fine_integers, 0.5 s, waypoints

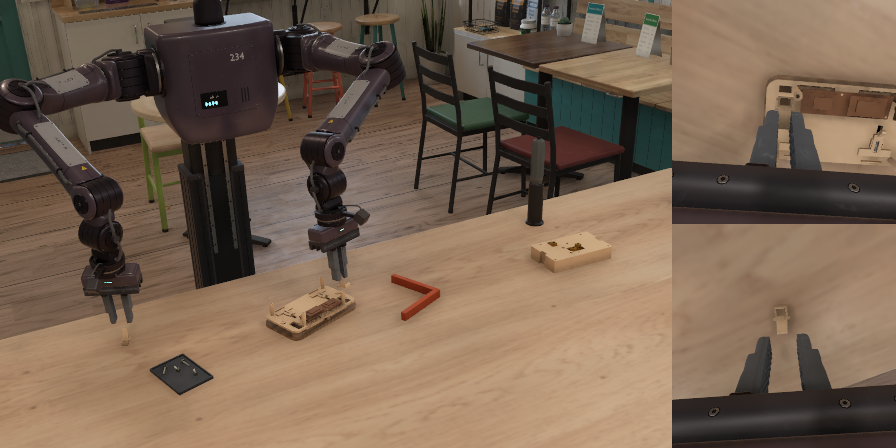R 440 -371 824, -13 5 -99, -41 -91 0, 23. L 535 93 843, 11 3 -99, 35 -94 1, 10. Base. Camera 1965 -524 1662, -84 36 -41, 42 91 -5
43983,-37117,82362,-30392,6471,2109,2285,53508,9332,84347,-30722,-5550,-1732,982,0,0,0

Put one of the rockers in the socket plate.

43987,-37111,82360,-30394,6470,2114,2285,53407,9238,82218,-30723,-5548,-1727,45,-1,0,2
